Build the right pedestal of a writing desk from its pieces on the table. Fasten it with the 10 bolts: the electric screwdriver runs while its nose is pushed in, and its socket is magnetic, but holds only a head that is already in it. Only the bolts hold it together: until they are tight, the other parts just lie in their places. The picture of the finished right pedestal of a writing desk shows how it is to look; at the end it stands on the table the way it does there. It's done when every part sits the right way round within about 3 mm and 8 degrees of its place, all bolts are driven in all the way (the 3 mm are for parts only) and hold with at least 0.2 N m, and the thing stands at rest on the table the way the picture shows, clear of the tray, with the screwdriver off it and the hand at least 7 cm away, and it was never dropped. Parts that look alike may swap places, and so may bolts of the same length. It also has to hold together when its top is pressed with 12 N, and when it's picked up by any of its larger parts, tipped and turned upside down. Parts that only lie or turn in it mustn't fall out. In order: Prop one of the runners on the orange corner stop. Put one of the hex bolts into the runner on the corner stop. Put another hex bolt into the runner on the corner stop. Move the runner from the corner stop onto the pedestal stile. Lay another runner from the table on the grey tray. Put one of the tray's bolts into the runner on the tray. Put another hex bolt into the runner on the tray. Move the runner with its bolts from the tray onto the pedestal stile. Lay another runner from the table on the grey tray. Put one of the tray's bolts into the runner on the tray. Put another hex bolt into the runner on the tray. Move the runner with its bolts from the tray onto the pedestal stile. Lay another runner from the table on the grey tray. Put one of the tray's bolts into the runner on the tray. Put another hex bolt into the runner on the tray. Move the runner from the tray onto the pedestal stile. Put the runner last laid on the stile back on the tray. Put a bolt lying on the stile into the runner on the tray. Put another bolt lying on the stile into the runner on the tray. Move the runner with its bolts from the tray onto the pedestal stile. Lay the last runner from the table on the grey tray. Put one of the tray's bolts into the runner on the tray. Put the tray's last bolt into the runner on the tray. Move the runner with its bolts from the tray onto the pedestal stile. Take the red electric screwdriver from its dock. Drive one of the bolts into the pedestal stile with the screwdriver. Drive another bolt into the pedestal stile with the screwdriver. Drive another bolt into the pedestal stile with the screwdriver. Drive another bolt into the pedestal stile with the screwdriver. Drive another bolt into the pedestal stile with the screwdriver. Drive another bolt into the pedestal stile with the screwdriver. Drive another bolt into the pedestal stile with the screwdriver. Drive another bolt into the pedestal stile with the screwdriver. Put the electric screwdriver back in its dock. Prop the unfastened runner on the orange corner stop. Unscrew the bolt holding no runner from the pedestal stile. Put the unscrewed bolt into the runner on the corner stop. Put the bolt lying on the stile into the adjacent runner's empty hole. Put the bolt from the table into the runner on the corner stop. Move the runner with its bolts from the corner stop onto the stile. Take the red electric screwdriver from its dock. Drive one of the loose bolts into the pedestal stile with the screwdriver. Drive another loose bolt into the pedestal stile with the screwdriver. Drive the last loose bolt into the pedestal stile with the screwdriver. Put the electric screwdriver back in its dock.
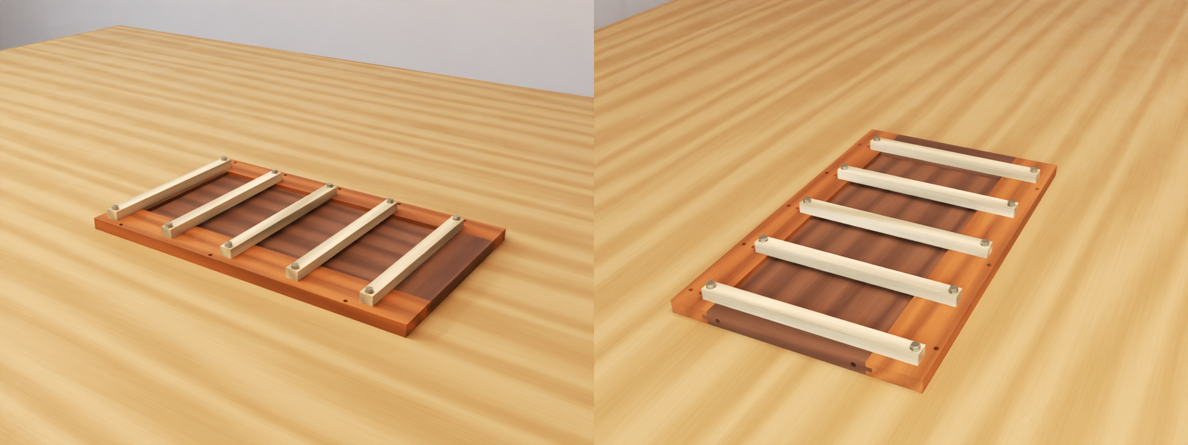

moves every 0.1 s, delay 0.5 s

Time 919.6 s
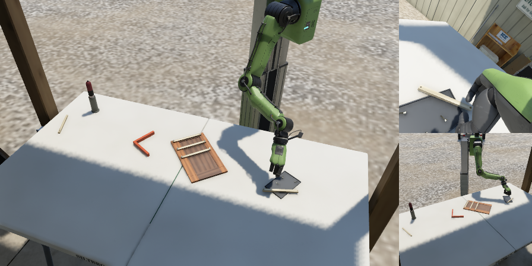C540 R589777508495600494472493404009t517529606i518562608m506543574r490540566e564716600

Rt501513494i502488493m500500497r500500497
Rt500498503i499507504m500500502r500500502
Rt500497504i498509505
Rm500501503
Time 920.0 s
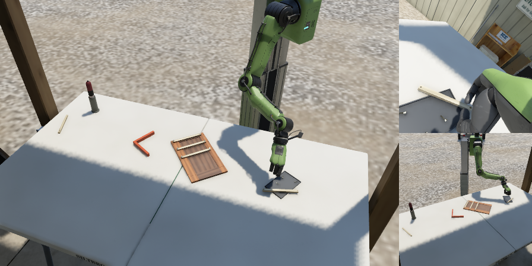C540 R589777508495600494472493404004t517531605i519556606m506543573r490540565e564716600

hold
hold
hold
R500501500
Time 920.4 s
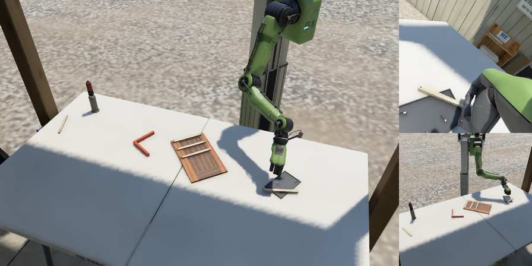C540 R589777508495600494472493404000t518536605i519556607m506543573r490540565e564716600

R500504500500502498500
R500509501499503496500
R499515502498505494500
R498519503498506492500
R497520503498506492500
R497517502498506492500
